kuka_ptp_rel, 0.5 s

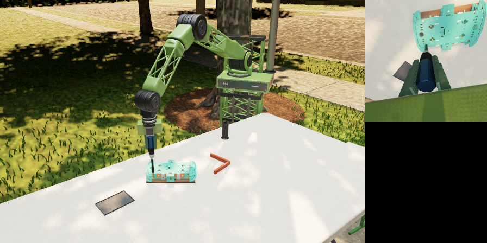R joints 12 62 70 0 49 -39, 1039 -200 942, 0 0 -100, -46 89 0, 28. Torso joints 786. Base. Camera 2141 420 1641, -84 -35 -41, -37 93 -2

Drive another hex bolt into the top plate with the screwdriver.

PTP_REL {A1 0.00, A2 -0.41, A3 0.04, A4 0.00, A5 0.34, A6 0.00}
GRIP(14.6)
